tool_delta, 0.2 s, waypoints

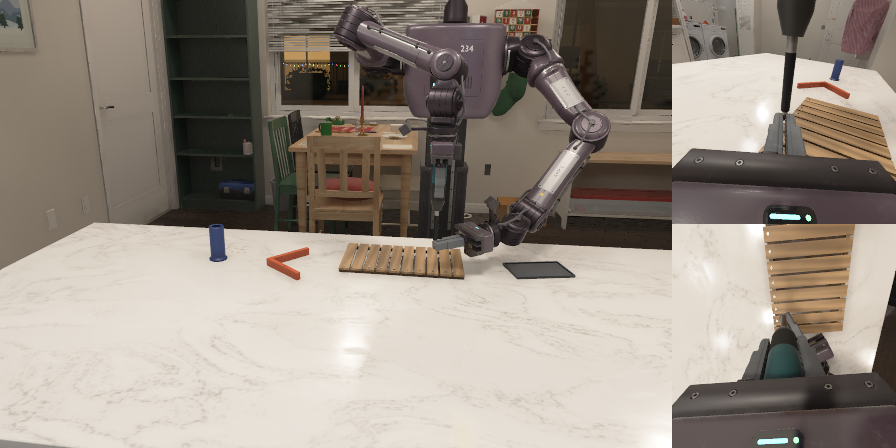R 245 298 1221, 0 100 0, 15 0 99, 33. L 253 437 1224, -96 10 -27, -28 0 96, 3. Base. Camera 1273, 0 30 95, 100 0 0

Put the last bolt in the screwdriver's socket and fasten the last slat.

R501501504500500500467 L502500500500501500503 B500500500
